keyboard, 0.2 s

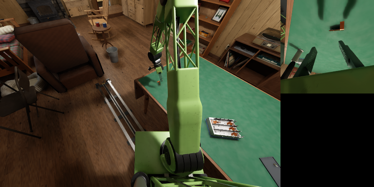R 205 690 681, 35 90 -25, 2 26 97, 69. Base. Head 0 54. Camera 789, 0 81 59, 100 0 0

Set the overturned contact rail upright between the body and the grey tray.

B -3 -2 1.0
